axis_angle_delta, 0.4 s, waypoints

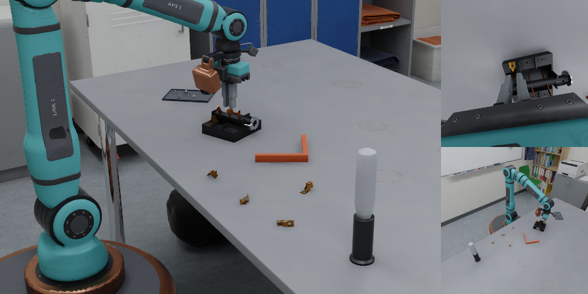R 512 -229 67, 0 1 -100, -18 -98 -1, 10. Base. Camera -1161 -1178 764, 79 47 -40, 49 -87 -3

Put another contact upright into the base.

position: -4.8 -1.6 4.0; gripper: 2.0
base: 0.0 0.0 0.0
